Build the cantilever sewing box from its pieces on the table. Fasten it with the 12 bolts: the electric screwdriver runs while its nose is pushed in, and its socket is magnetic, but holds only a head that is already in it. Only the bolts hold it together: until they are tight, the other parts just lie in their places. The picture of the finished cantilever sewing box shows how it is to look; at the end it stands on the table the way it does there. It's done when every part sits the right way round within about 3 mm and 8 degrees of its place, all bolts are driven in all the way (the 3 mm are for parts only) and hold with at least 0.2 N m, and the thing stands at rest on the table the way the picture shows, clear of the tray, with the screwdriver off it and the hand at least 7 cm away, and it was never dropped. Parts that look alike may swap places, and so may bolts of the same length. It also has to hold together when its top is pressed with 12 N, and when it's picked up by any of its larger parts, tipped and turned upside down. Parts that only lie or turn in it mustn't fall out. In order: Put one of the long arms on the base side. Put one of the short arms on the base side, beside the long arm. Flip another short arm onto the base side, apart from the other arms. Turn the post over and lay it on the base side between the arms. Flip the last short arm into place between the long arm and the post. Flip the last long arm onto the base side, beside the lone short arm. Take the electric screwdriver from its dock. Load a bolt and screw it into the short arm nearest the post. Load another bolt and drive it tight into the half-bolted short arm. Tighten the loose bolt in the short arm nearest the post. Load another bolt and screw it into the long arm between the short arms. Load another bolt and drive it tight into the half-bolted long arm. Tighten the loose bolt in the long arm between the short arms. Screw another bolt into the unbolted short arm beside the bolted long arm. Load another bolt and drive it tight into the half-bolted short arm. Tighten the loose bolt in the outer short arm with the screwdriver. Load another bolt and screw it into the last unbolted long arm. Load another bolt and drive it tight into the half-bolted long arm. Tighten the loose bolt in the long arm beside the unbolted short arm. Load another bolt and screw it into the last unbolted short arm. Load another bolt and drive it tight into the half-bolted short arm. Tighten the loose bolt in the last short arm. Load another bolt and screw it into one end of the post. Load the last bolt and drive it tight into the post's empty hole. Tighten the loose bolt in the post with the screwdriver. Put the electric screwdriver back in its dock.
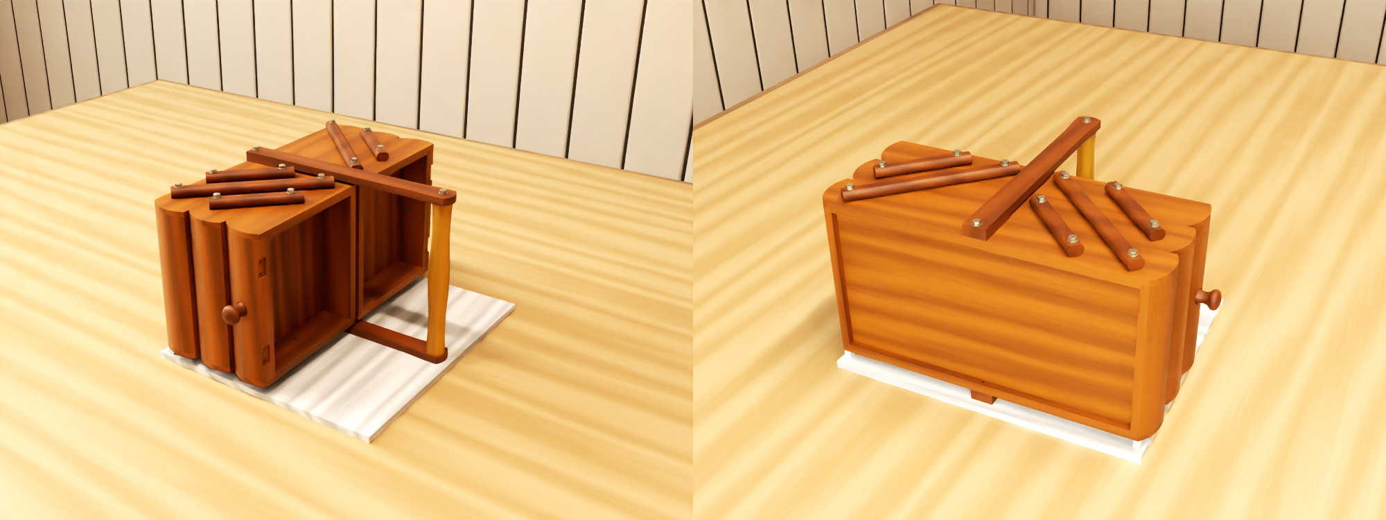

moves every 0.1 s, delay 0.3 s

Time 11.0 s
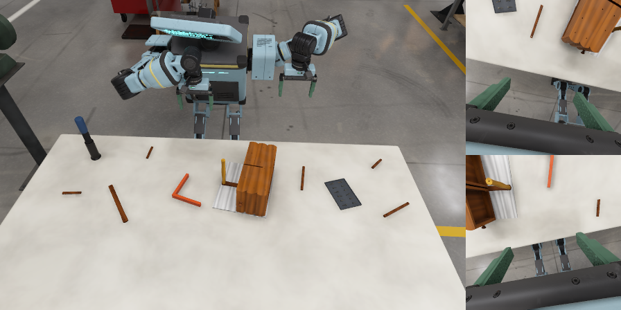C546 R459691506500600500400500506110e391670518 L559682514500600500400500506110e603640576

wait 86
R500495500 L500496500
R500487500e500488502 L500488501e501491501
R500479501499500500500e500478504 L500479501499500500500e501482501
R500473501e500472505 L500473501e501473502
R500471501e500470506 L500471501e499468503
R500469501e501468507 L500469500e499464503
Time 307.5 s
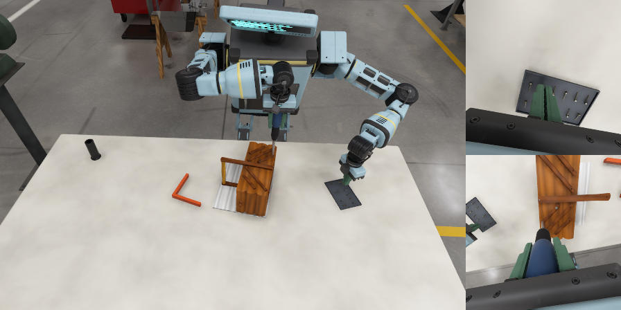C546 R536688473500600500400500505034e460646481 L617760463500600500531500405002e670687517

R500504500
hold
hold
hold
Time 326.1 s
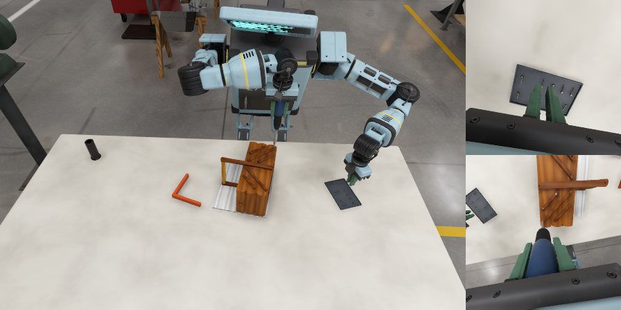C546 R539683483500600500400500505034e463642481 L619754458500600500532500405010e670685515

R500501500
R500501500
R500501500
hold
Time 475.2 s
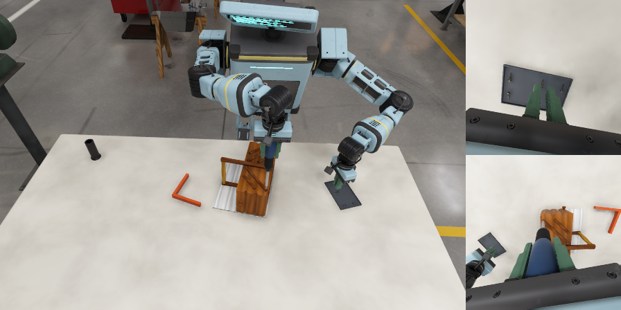C546 R526682429500600499400500505034e471643481 L604754455500600500475500597011e661688506

R500501500
R500501500
hold
R500500501
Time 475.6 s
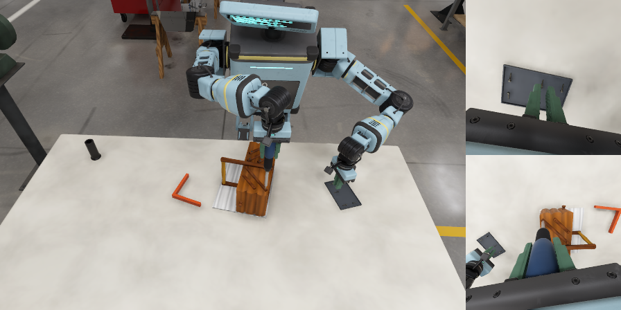C546 R525683429500600500400501505034e469644481 L604754455500600500475500597011e661688506

R500500501
R500501500
hold
R500501500
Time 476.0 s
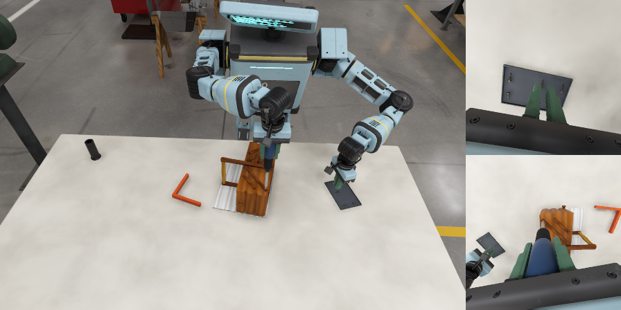C546 R525684430500600500400500505034e469644481 L604754455500600500475500597011e661688506

hold
R500501500
R501501500
R501502501
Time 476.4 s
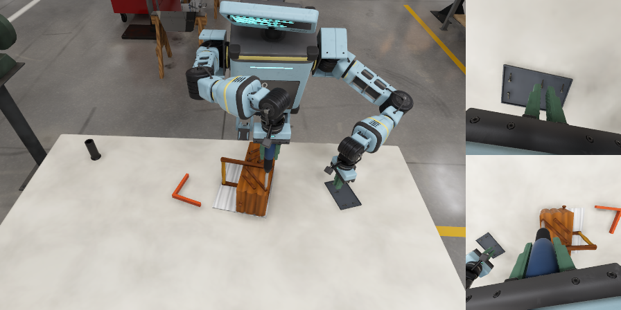C546 R525684429500600500400500505034e469645480 L604754455500600500475500597011e661688506

R500501501
hold
R500500500
R500501500
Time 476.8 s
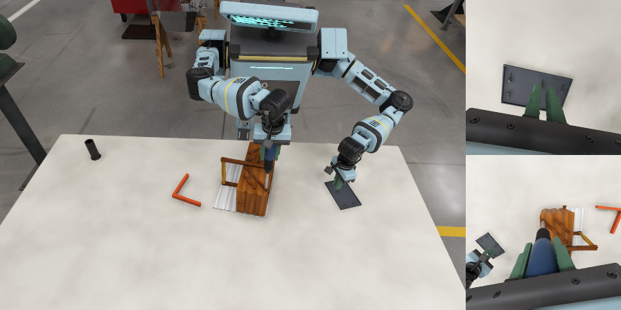C546 R526685430500600499400500505034e469645480 L604754455500600500475500597011e661688506

hold
hold
hold
hold
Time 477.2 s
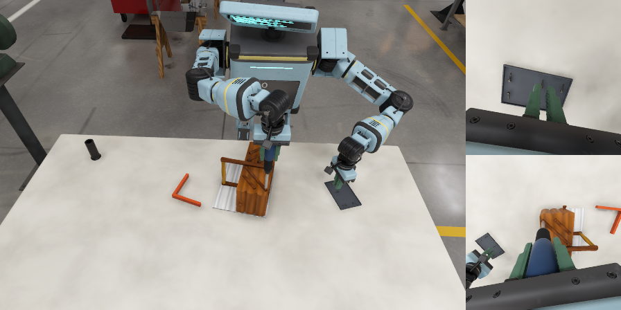C546 R525686429500600500400500505034e469645480 L604754455500600500475500597011e661688506

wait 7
R501499501
R501500501
R502500501
R502501501
hold
R498500500
R497500499
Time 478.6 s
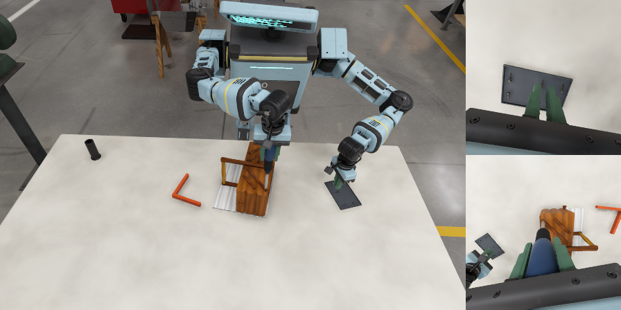C546 R526686430500600499400500505034e469646480 L604754455500600500475500597011e661688506

R497500499
hold
R501500500
R502500499
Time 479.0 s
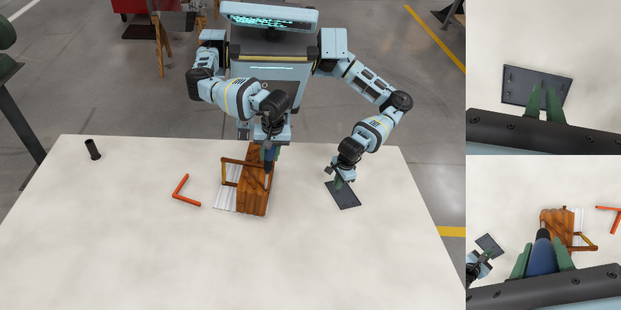C546 R525686430500600499400501505034e468646480 L604754455500600500475500597011e661688506

R503500499500500501500
hold
R500500501
R498500501
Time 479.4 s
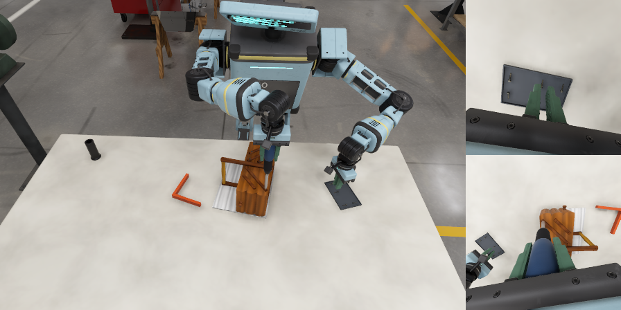C546 R525686429500600500400500505034e469646480 L604754455500600500475500597011e661688506

hold
hold
hold
hold
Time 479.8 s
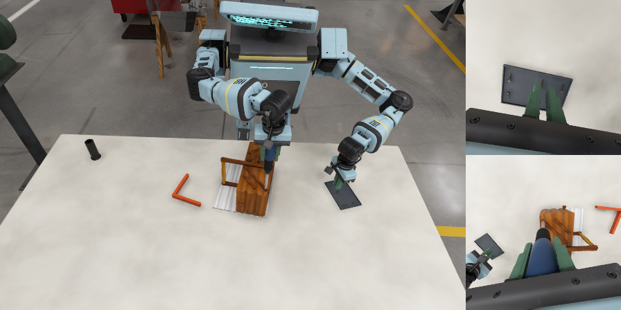C546 R526686430500600499400500505034e469646480 L604754455500600500475500597011e661688506

Re507533495
hold
hold
hold
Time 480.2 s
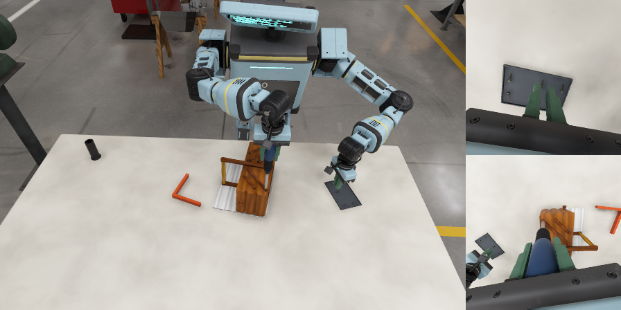C546 R525686430500600499400500505034e469646480 L604754455500600500475500597011e661688506

L500500500
hold
hold
hold
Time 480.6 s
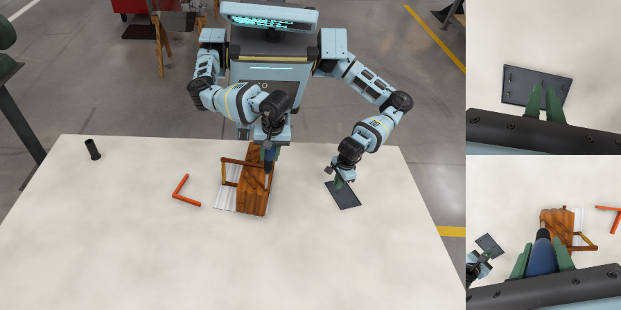C546 R525686430500600499400500505034e470654479 L604754454500600500475500597011e661688506

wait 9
R500501500 L501506500
R500502500e499497500 L501513500
R500503500 L501516501500501500500
R500504500e498497500 L501515500
L501513499
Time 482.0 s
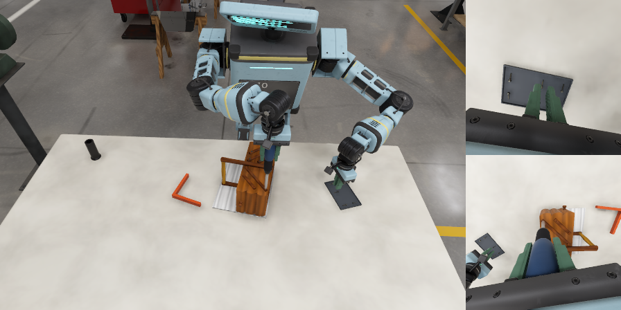C546 R525686430500600499400500505034e470654479 L604755454500600499475501597011e661689506

L501512500
R500503499 L500510500
L500509500
L500505500
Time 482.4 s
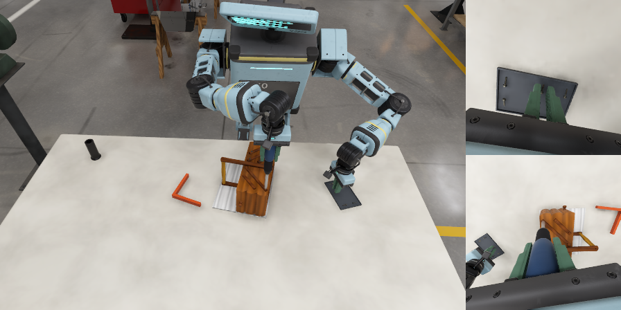C546 R526687430500600499400500505034e470652479 L605761455500600500476500597011e660691506

hold
R500503500
hold
hold
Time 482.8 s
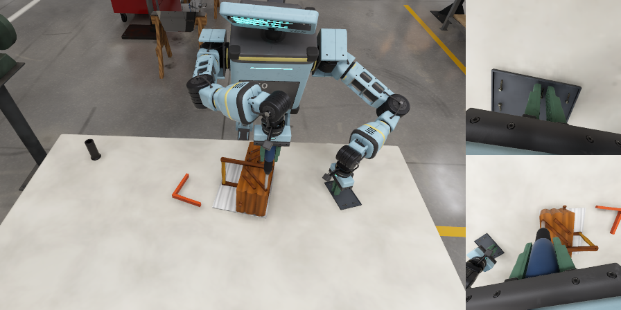C546 R526687430500600500400500505034e470652479 L605765455500600500476500597011e660693506

hold
hold
R499503500
R499504500
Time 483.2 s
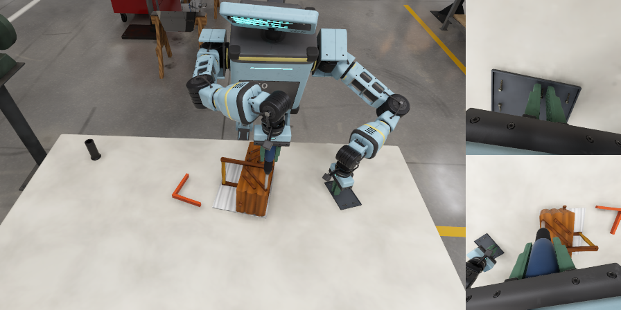C546 R526687430500600499400500505034e470652479 L605765455500600499476501597011e660693506

hold
hold
R500503499
hold
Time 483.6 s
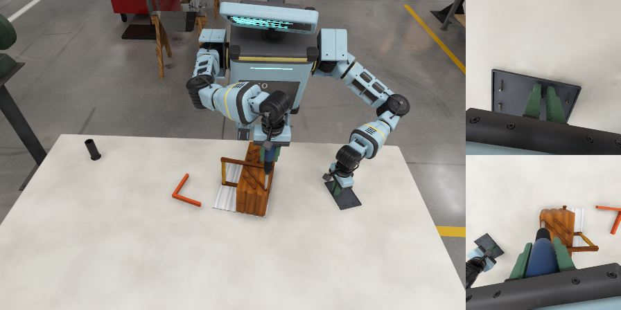C546 R526687430500600499400500505034e469653479 L605764455500600499476501597011e660693506

hold
R500503500
hold
hold
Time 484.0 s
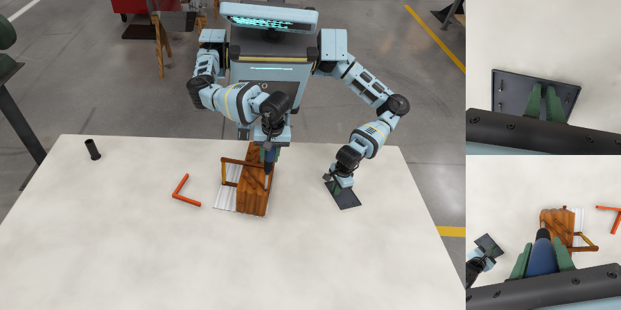C546 R526687430500600499400500505034e470653479 L605764455500600499476501597011e660693506

hold
hold
hold
hold
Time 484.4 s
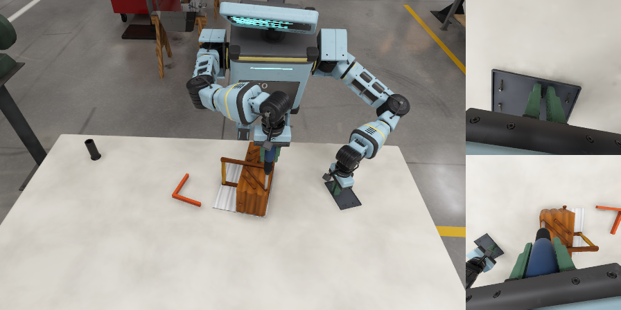C546 R526687430500600499400500505034e470653479 L605764455500600499476501597011e660693506

hold
hold
hold
R500500499 L500501500
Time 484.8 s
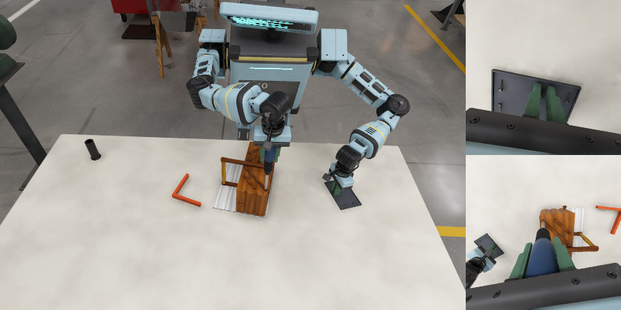C546 R526687430500600499400500505034e470653479 L605764455500600499476501597011e660693506

R500496500 L501501500
R500493500e500493501 L501501500
R500490500 L500501500
R500491500
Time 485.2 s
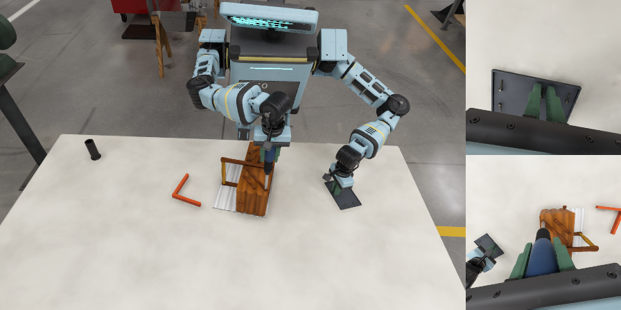C546 R526687430500600499400500505034e470653479 L605765455500600499476501597011e660693506

R500497501
hold
L500500500500500500489
R500499500
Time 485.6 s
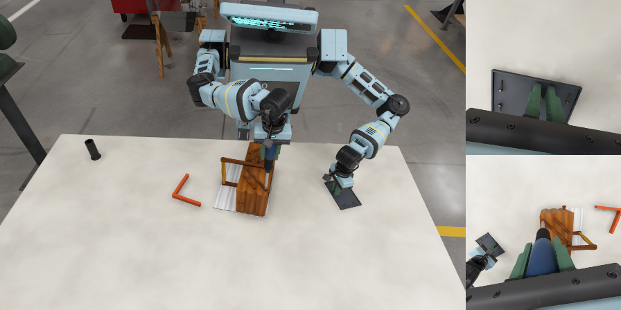C546 R526684430500600500400500505034e470650479 L605765455500600499476501597011e660693507

hold
hold
hold
R500499500
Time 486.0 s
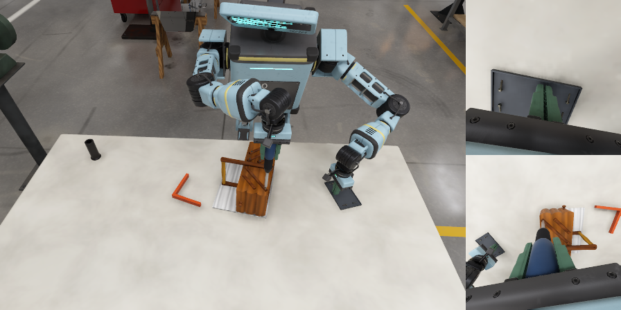C546 R526684430500600500400500505034e470650479 L605765455500600499476501597002e660693507

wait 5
L500498501
L500494501
L500490500
L500488500
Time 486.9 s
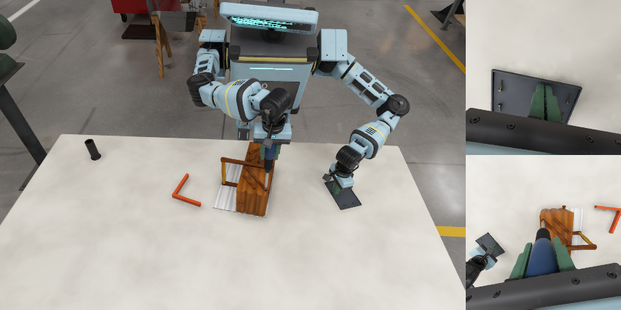C546 R526684429500600500400500505034e470650479 L605765455500600499476501597002e660693507

L500492500
L500497500
hold
hold
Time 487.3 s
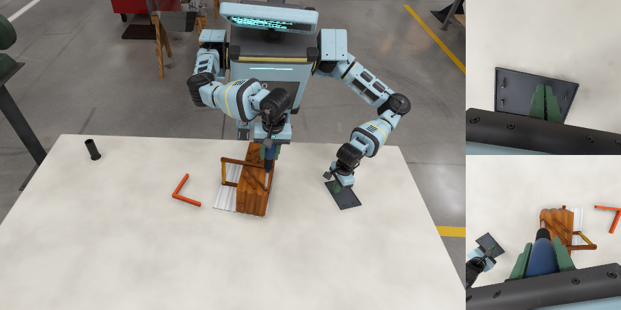C546 R526684430500600500400500505034e470650479 L605761455500600499476501597002e660692507

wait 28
L500498500
R500496500 L501492501500496501500
R500493500 L501485502501491502500e505491503
R500490500e501490502 L501484503501481505500
R501489501 L501486504502472507500
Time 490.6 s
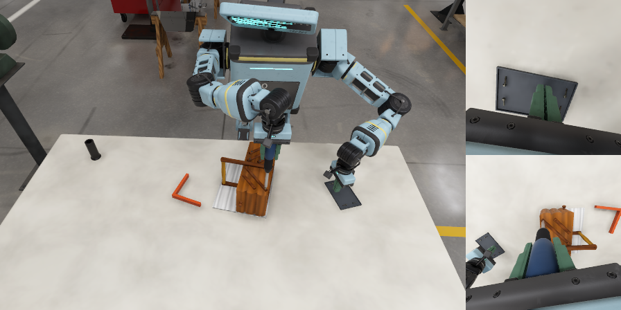C546 R526684429500600500400500505034e470650479 L605760455500600499476501597002e661691507

R505490505500500499500e500488502 L501490505503468507500
R511490511500500498500 L500489503503467507500
R519498519500500494500 L500491504504467508500
R527507526500500489500 L500492505506468508500
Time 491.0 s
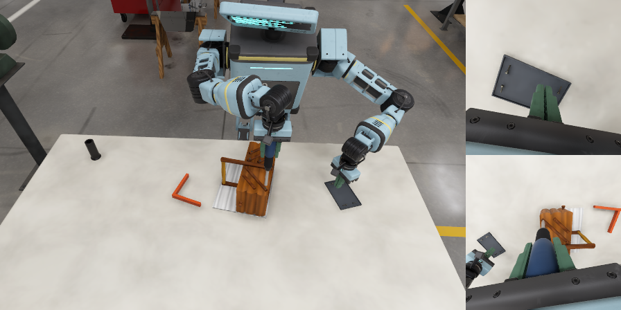C546 R525681429500600500400500505034e471647480 L606754456494600500451497587002e664688509

R530511529499500485500 L501493504507468507500
R531513529499500482500e480521499 L501492503507468507500e507493509
R530514527500500481500 L500492504508468507500
R529513526500500482500e486532500 L500492504509468507500
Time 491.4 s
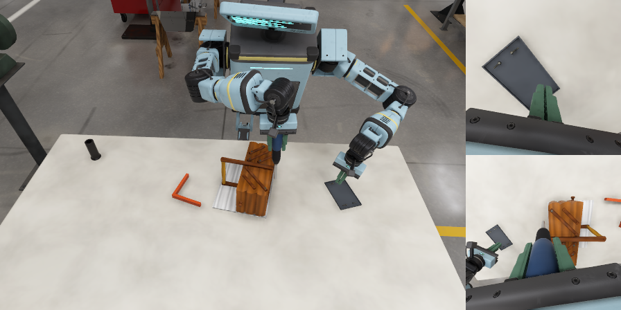C546 R534681437509600499401509505034e468648480 L606750458482598501417485553002e667687514

R528514525500500482500 L501494504510468507500
R528514524499500481500 L501493504511469507500
R529514524499500481500 L500492504512469507500
R529514525500500482500 L500492504512469507500
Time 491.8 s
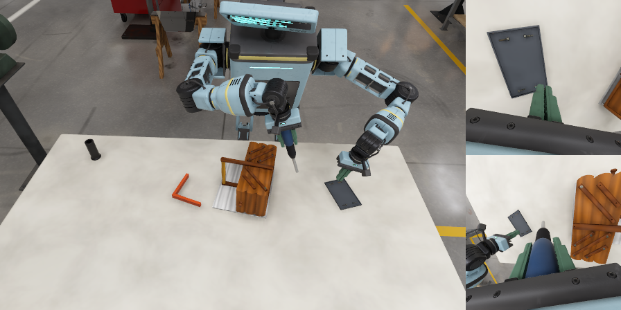C546 R547687449535594498406535505034e460659480 L606747459472596501404472506002e670685518

R528514523500499484500 L501492503513470507500
R526515520499500487500 L501493504514471507500
R522514515499500491500e504519503 L501492504515471507500
R518512511500500494500 L500491505516471507500
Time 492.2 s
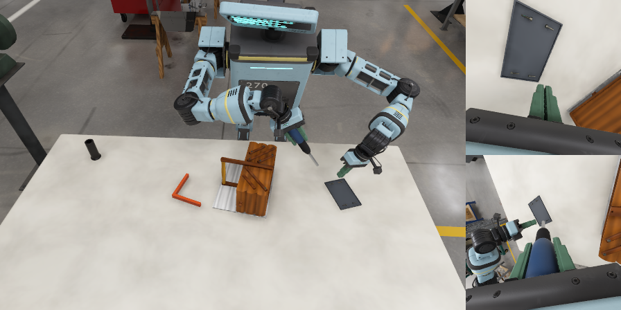C546 R559693459559581497419559505034e457674481 L606743461461592501417466457002e673683522

R514510507 L500490505517471507500
R511508504 L500490505518472507500e505490507
R505504502 L499489505518473507500
R501501501 L498487505518475506500
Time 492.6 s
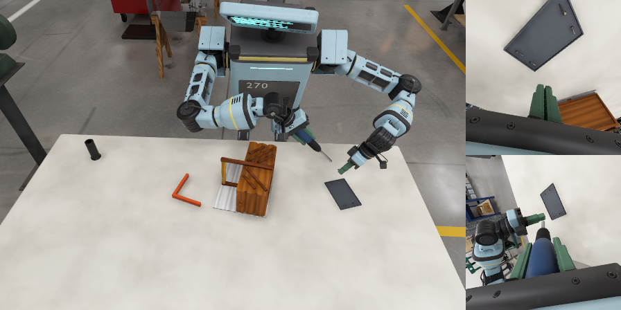C546 R569699466570571496429570504034e458683483 L606740462451587502448473419002e675681526

L496487504513483504500
L494489503506492502500
L495493502502497501500
hold
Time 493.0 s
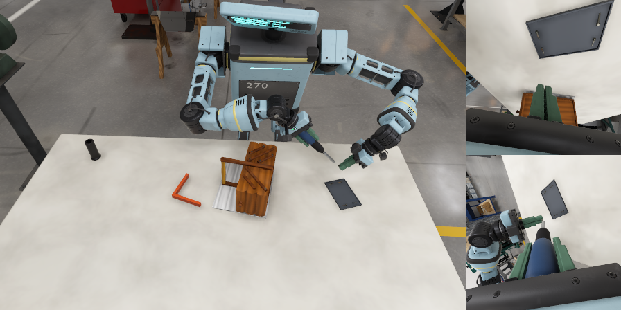C546 R572702467570571496429570504034e460684483 L606735465442581503487494401002e677678529

hold
R500499500500500499500
hold
hold
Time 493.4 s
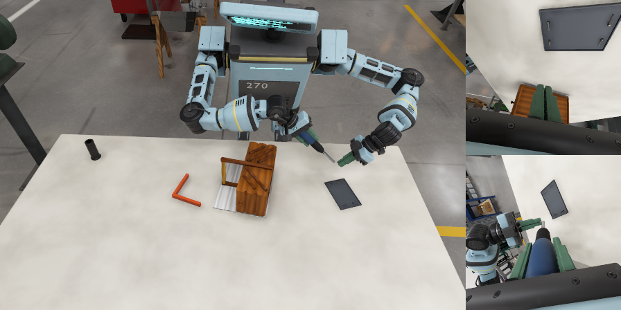C546 R572702467570571496429570504034e460684483 L604732465440580503495500400002e677677529

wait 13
L499500500
L497501499
L495501499
L494500500
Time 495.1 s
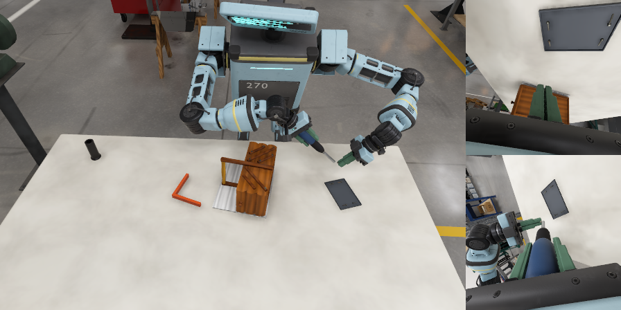C546 R572702467571571496429571504034e460685483 L604732465440580503495500400002e677677529

L494499500
L495498500
L497497501
L498497501
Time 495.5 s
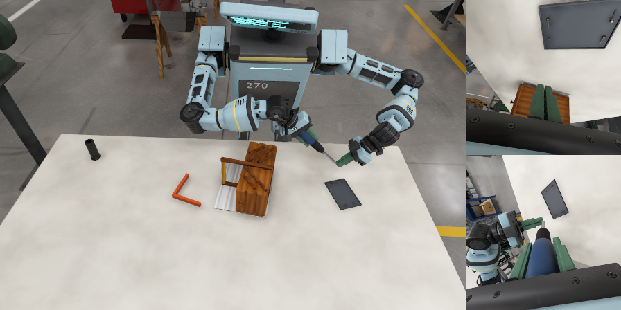C546 R572702467571571496429571504034e460685483 L602732465440580503495500400002e677678528

L498497500
L497497500
R500500500 L496496500
L495495500
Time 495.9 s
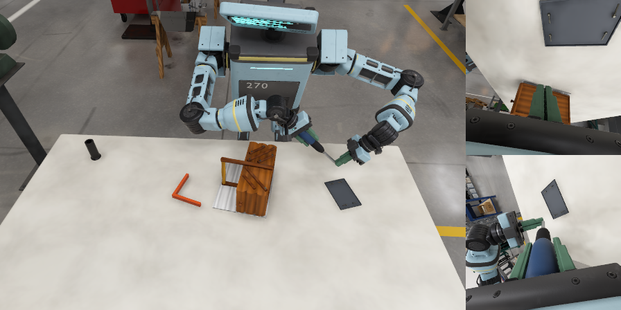C546 R572702467571571496429571504034e460685483 L601731465440580503495500400002e676678528

L494495500
L494495500
L495495500
hold
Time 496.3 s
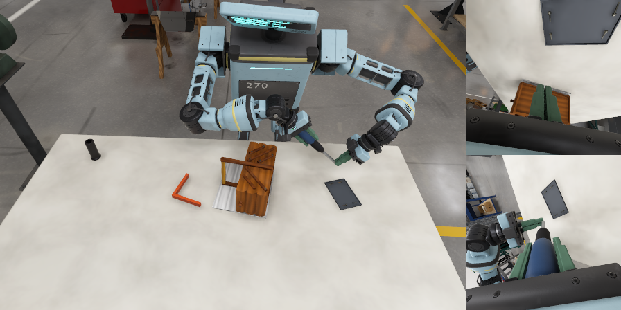C546 R572701467571571496430571504034e460684483 L600730465441580503495500400002e676678527

L498499500
L501502500
L502502500
hold
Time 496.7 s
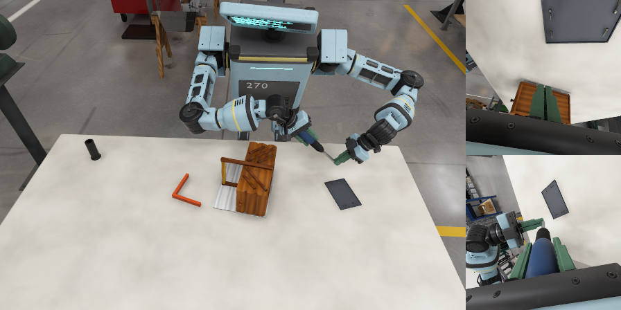C546 R572701467571570496430571504034e460684483 L599730465441580503495500400001e676678527

hold
L500500500
hold
hold
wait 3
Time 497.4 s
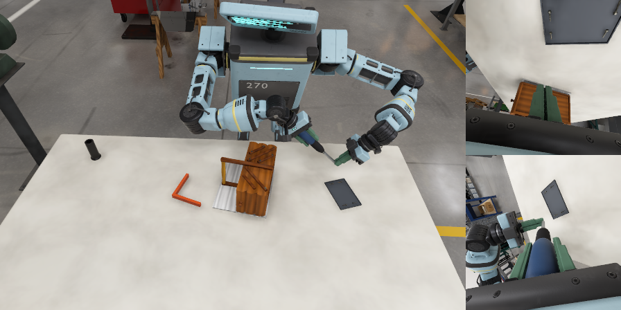C546 R572702467571570496430571504034e460685483 L600731465440580503495500400002e676678527

hold
L500499500500500500514
L500500500500500500509
hold
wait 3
